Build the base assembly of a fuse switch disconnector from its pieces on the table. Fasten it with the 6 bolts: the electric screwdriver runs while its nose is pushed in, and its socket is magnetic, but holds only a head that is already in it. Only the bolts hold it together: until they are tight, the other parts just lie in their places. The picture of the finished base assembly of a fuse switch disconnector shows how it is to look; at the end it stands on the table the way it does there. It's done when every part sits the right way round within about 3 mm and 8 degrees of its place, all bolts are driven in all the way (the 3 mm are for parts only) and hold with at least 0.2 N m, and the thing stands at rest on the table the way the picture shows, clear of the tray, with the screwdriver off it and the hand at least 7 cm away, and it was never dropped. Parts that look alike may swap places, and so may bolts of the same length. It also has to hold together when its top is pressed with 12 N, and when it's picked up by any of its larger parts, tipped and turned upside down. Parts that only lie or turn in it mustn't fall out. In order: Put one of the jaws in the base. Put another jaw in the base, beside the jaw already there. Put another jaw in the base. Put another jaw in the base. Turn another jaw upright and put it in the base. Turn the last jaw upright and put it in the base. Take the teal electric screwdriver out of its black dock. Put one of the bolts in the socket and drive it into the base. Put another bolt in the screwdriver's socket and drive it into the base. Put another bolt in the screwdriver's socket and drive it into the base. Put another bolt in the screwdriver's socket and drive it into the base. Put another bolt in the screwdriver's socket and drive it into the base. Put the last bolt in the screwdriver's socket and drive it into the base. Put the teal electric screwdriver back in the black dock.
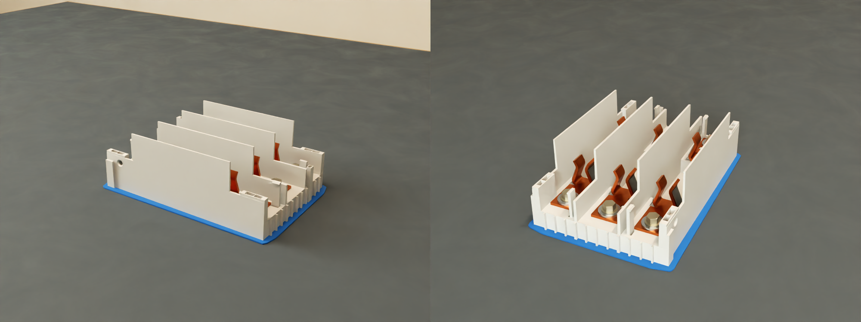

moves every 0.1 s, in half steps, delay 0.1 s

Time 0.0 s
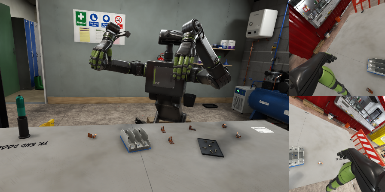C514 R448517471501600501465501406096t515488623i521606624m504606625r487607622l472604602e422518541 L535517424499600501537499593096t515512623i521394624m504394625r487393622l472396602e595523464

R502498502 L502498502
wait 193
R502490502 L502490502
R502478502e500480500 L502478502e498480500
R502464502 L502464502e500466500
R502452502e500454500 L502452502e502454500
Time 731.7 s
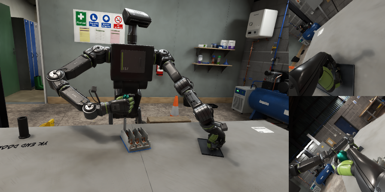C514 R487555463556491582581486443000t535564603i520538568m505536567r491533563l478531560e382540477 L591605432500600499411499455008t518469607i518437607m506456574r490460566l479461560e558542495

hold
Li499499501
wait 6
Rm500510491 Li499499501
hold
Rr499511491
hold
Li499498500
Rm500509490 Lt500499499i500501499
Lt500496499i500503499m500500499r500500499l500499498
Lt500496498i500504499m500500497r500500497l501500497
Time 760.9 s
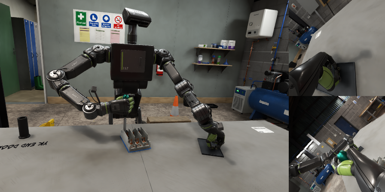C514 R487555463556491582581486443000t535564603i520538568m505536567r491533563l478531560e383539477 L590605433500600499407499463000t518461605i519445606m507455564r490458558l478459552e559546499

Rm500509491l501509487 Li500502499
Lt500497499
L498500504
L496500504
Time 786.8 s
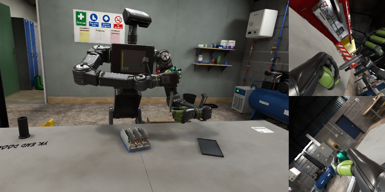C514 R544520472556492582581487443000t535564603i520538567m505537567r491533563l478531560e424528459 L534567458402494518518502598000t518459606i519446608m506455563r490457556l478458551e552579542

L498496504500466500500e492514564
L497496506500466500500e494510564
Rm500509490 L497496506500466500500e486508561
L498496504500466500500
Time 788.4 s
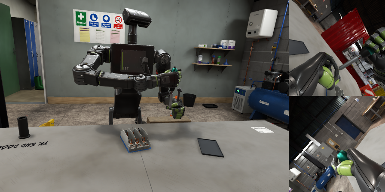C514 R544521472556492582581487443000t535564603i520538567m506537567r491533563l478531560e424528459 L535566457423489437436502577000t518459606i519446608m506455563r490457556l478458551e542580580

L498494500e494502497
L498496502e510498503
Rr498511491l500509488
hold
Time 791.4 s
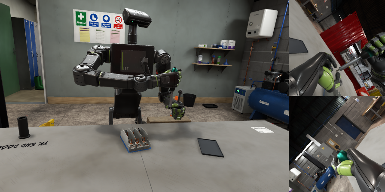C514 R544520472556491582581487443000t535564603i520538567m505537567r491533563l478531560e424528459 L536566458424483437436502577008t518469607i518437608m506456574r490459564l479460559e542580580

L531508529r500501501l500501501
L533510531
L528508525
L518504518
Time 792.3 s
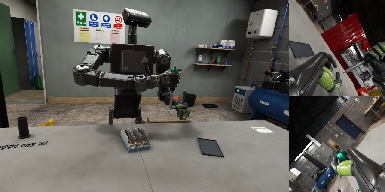C514 R544520472556491582581487443000t535564603i520538567m505537567r491533563l478531560e424528459 L545569465424483438436502577008t518469607i518437608m506456574r490460566l479461560e541579586

hold
L498498502
hold
hold
hold
Rm500510492
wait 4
Rm500508490r499510490
hold
hold
hold
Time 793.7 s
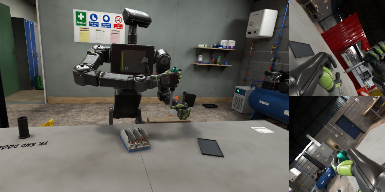C514 R544520472556491582581487443000t535564603i520538567m505537568r491533563l478531560e424528459 L545569465424483438436502577008t518469607i518437608m506456574r490460566l479461560e541579586

Rm500508490
hold
Rm500508489
hold
hold
hold
hold
Rl500509488
hold
Rm500509491
Rr498511491
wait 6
Rr499511491
hold
hold
hold
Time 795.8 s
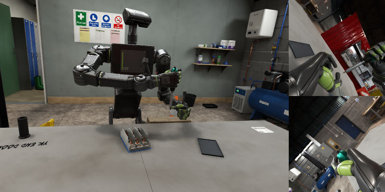C514 R544520472556491582581487443000t535564603i520538567m505537567r491533563l478531561e424528459 L545569465424483438436502577008t518469607i518437608m506456574r490460566l479461560e541579586

hold
hold
hold
hold
hold
Rm499510491
hold
hold
Rr499510490
Rm500509491
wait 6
Rl500508487
Rm500509490
hold
hold
hold
hold
Rr499511491
hold
Rm500508489
R496498502 Lt499501500i499499500
R488500501500500502500 L508492503500500496500
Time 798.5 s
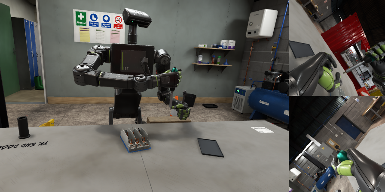C514 R544520472556491582581487443000t535564603i520538567m505537568r491533563l478531560e424528459 L545569465424483438436502577008t518469607i518437608m506456574r490460566l479461560e541579586

R476506498 L520486504503502490500t500501500e544490504
R461514490504500504500 L536478505506506482500
R445524485505498507500 L554472507506510474500
R429530483507498507500l500509488 L568464508509512469500
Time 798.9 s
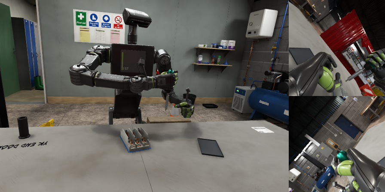C514 R538523470556491582582490443000t535564603i520538567m505536567r491533563l478531560e419528460 L551566466421492440439505579009t518470606i518436608m506456574r490460566l479461560e549577587

R421532483507500509500 L576460509509514463500
R417532482509500509500m500509491 L579456511510514461500
R417530480509498509500e439484510 L581458511512514461500e599430495
R425536483507498507500 L573462511511512465500
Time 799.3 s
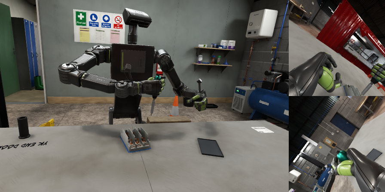C514 R522531466557488581582499443000t535564603i520538567m506536567r491533563l478531560e405528462 L568559468417519448450515586009t518470606i518436608m506456574r490460566l479461560e572566586

R435538486505498507500 L562466508509510469500
R451544491504498504500 L544474506506508476500
R466544495502498502500 L528482505503506486500
R482546500502498502500 L514490503501502494500
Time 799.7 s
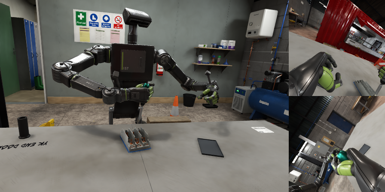C514 R510540463557486581582505443000t535564603i520538567m506536567r491533563l478531560e395528465 L580553470419539456460518590009t518470606i518436608m506456574r490460566l479461560e587554585

R492542501
R494538503l501509488 L498498502500500498500
R494530503
R496522504
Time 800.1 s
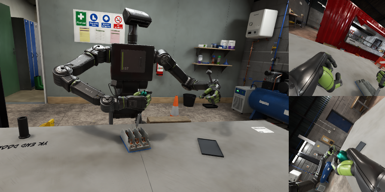C514 R508549462556486581582506444000t535564603i520538567m506536567r491533563l478531560e395532466 L582553470420541457461519590009t518470606i518436608m506456574r490460566l479461560e588553584

R498516504
R498510502
R498504502r498510491
R498500502m500510492
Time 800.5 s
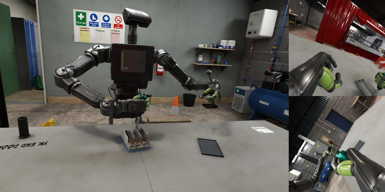C514 R508553463556486581582506444000t535564603i520538567m506536567r491533563l478531560e396534467 L582553470420541457461519590009t518470606i518436608m506456574r490460566l479461560e588553584

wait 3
Rl500508487
hold
Rm500509490
R498498502
hold
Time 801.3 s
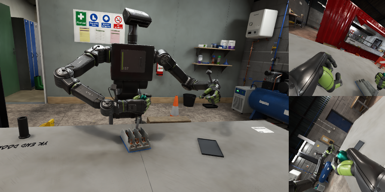C514 R508553463556486581583506444000t535564603i520538567m506537568r490533563l478531560e396535467 L581553470420541457461519590009t518470606i518436608m506456574r490460566l479461560e588553584

hold
Ri501509490l500509488
Rr499511491
hold
Rm500508490
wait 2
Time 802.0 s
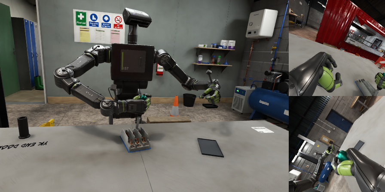C514 R508553463556486581583506444000t535564603i520538567m505537567r491533563l478531560e396535467 L581553470420541457461519590009t518470606i518436608m506456574r490460566l479461560e588553584

hold
Rm499509490
hold
Ri501508489
hold
R500498504r499510490
R501500506
R499502506
R498502504m500509491
hold
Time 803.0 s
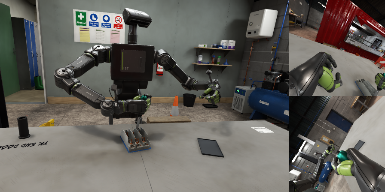C514 R508554463556486581583506444000t535564603i520538567m505536567r491533563l478531560e396535467 L582553470420541457461519590009t518470606i518436608m506456574r490460566l479461560e588553584

hold
hold
hold
hold
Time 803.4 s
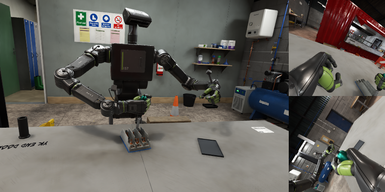C514 R508554463556486581583506444000t535564603i520538567m505537567r491533563l478531560e396535467 L581553470420541457461519590009t518470606i518436608m506456574r490460566l479461560e588553584

R498498502
R498500502
hold
hold
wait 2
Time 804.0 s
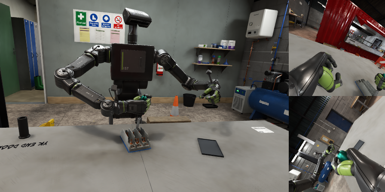C514 R508554464556487581583506444000t535564603i520538567m505537567r491533563l478531560e396535467 L582553470420541457461519590009t518470606i518436608m506456574r490460566l479461560e588553584

hold
Rl500508487
R498500500i500508489
hold
R498498500r499511491
R498498498m500510492
R500498498
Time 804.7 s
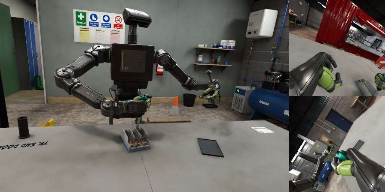C514 R508554463557487581582507444000t535564603i520538567m505537567r491533563l478531560e397535467 L581553470420541457461519590009t518470606i518436608m506456574r490460566l479461560e588553584

R500498498
R500498498
hold
R500498500i501508489m500509490
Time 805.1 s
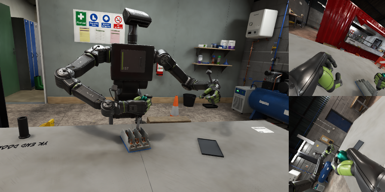C514 R509555463557487581582507444000t535564603i520538567m506537568r491533563l478531560e397535467 L581553470420541457461519590009t518470606i518436608m506456574r490460566l479461560e588553584

R500498500
R500496500
R500496500m500508490
R498496502498502496500
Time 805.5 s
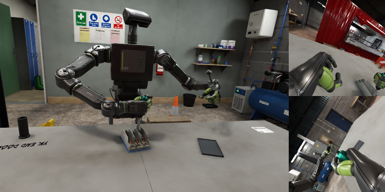C514 R509555462557487581582507444000t535564603i520538567m506537568r491533563l478531560e398535467 L582553470420541457461519590009t518470606i518436608m506456574r490460566l479461560e588553584

R491496509495502493500
R484498517489502491500r498510491
R480498520487500489500m500509490l501509488
R480498520487500489500
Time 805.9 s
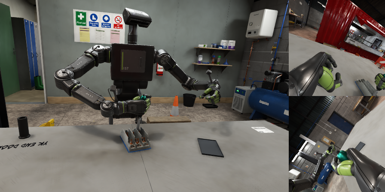C514 R507555465557488581582498443000t535564603i520538567m506537567r490533563l478531560e395538469 L581553470420541457461519590009t518470606i518436608m506456574r490460566l479461560e588553584

R480498520487500489500
R482498520489500489500
R484500517491500491500
R489500511492500495500
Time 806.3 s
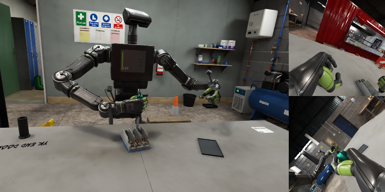C514 R503555468556490582581488443000t535564603i520538567m506537567r490533563l478531560e393540471 L581553470420541457461519590009t518470606i518436608m506456574r490460566l479461560e588553584

R493498507
hold
Rl500509488
Rm499509491
hold
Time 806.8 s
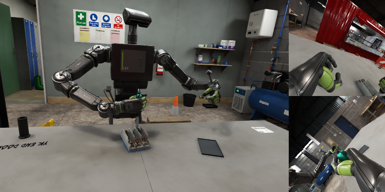C514 R502555469556491582581486443000t535564603i520538567m505537567r490533563l478531560e391540472 L582553470420541457461519590009t518470606i518436608m506456574r490460566l479461560e588553584

R498500502
R498508502
R498516502
R498518502r499511490
R498522502500500500500
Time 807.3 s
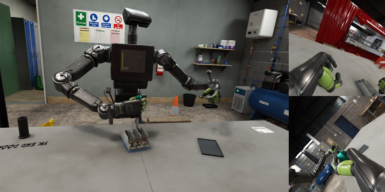C514 R503558469556492582581486443000t535564603i520538567m505537567r490533563l478531561e392541472 L581553470420541457461519590009t518470606i518436608m506456574r490460566l479461560e588553584

R496522502
R496518500
R496514498
hold
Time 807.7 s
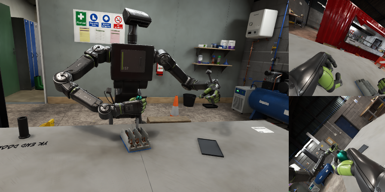C514 R503558470556493583581485444000t535564603i520538567m505537567r491533563l478531561e392541472 L581553470420541457461519590009t518470606i518436608m506456574r490460566l479461560e588553584

R496512496m500509491
Rl499508488
hold
hold
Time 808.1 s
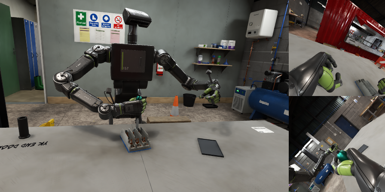C514 R503558470556493583581485444000t535564603i520538567m506537567r491533563l478531560e392542472 L581553470420541457461519590009t518470606i518436608m506456574r490460566l479461560e588553584

hold
hold
R496512498
hold
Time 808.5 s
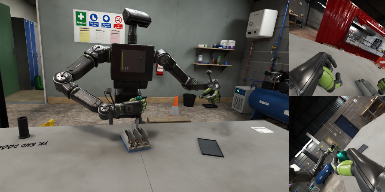C514 R503559470556493583581485444000t535564603i520538567m506537567r491533563l478531560e393542472 L581553470420541457461519590009t518470606i518436608m506456574r490460566l479461560e588553584

Rl500509487
R496512500
hold
R496512498
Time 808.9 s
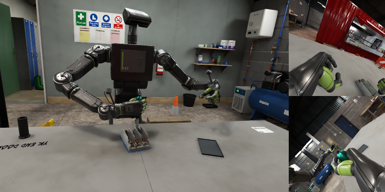C514 R503559470556493583581485444000t535564603i520538567m506537567r491533563l478531560e393542472 L581553470420541457461519590009t518470606i518436608m506456574r490460566l479461560e588553584

R496512498l500509487
hold
hold
R496512498
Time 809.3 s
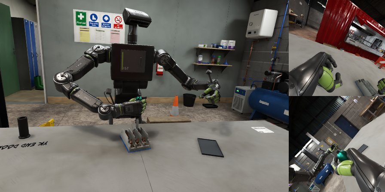C514 R503559470556493583581485444000t535564603i520538567m506537567r491533563l478531560e393542472 L581553470420541457461519590009t518470606i518436608m506456574r490460566l479461560e588553584

Rl501508488
hold
R496512498
Ri500508489
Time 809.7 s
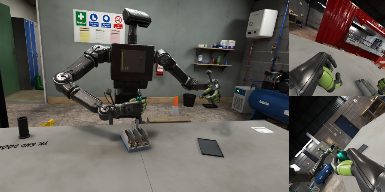C514 R503559470556493583581485444000t535564603i520538567m506537567r491533563l478531560e393542472 L581553470420541457461519590009t518470606i518436608m506456574r490460566l479461560e588553584

R496512500
hold
R496512498r499511491
R496512498
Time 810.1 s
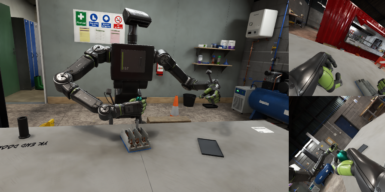C514 R503559470556493583581485444000t535564603i520538567m506537567r491533563l478531560e393542472 L581553470420541457461519590009t518470606i518436608m506456574r490460566l479461560e588553584

hold
Rl500508488
hold
hold
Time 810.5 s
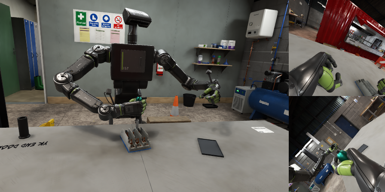C514 R503559470556493583581485444000t535564603i520538567m506537567r491533563l478531560e393542472 L581553470420541457461519590009t518470606i518436608m506456574r490460566l479461560e588553584

hold
hold
hold
Rr498510491
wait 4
R496508498
R496504498
R496496498
R496490498i501508490
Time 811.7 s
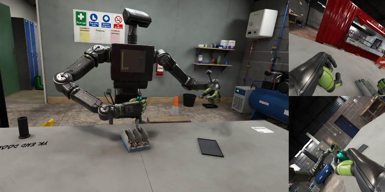C514 R503559470556493582581486444000t535564603i520538567m506537567r490533563l478531560e393542472 L581553470420541457461519590009t518470606i518436608m506456574r490460566l479461560e588553584

R496486500
R496482500
R496480502
R498486502r499510490 L496496504
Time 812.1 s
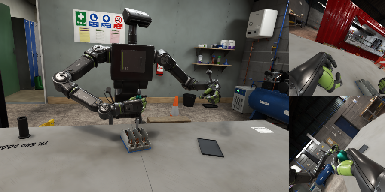C514 R502556469556491582581486443000t535564603i520538567m505537567r490533563l478531560e392541472 L582553470420541457461519590009t518470606i518436608m506456574r490460566l479461560e588553584

hold
hold
R498498502
Ri501508489
hold
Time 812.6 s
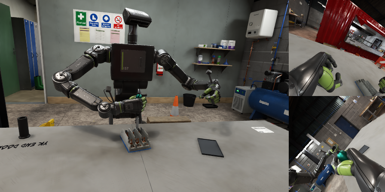C514 R502555469556491582581486443000t535564603i520538567m505537567r491533563l478531560e392541472 L581553470420541457461519590009t518470606i518436608m506456574r490460566l479461560e588553584

hold
hold
hold
hold
hold
Rr499511491
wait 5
Rm499510492
hold
hold
hold
hold
Rm500508490
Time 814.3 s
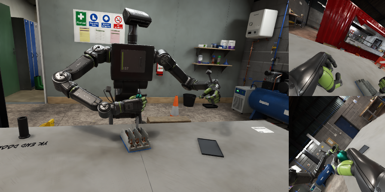C514 R502555469556491582581486443000t535564603i520538567m505537568r491533563l478531560e392541472 L581553470420541457461519590009t518470606i518436608m506456574r490460566l479461560e588553584

hold
Ri500508489
hold
Rm500508489
hold
hold
hold
hold
hold
Ri501508489
hold
hold
hold
Rm500509491
hold
hold
hold
Rr498510490
hold
hold
hold
hold
hold
Rr499511490
hold
hold
hold
hold
hold
hold
hold
Rr499511491
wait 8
Rm500510492
hold
hold
Rm500509491
hold
hold
Rm500508490
hold
Rm500508489
hold
hold
hold
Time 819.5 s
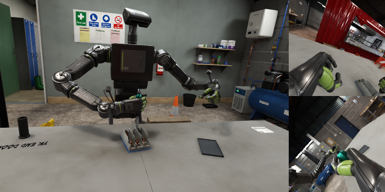C514 R502555469556491582581486443000t535564603i520538567m506537567r491533563l478531560e392541472 L581553470420541457461519590009t518470606i518436608m506456574r490460566l479461560e588553584

hold
Rr499510490
hold
hold
hold
hold
hold
hold
hold
hold
hold
hold
hold
Rm499509491r498511491
hold
hold
hold
Rm500509491
hold
hold
hold
hold
hold
Rr499511491
hold
hold
hold
hold
hold
Rr499510490
hold
hold
Rl500508487
hold
hold
hold
hold
hold
hold
Rm500509491
hold
hold
Rr499511491l501508488
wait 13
R498494502
R498486502
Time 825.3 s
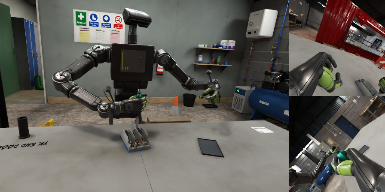C514 R502555469556491582581486443000t535564603i520538567m506537567r491533563l478531560e391541472 L581553470420541457461519590009t518470606i518436608m506456574r490460566l479461560e588553584

R498472502
R494454499
R486444499498502500500
R470446495498508500500
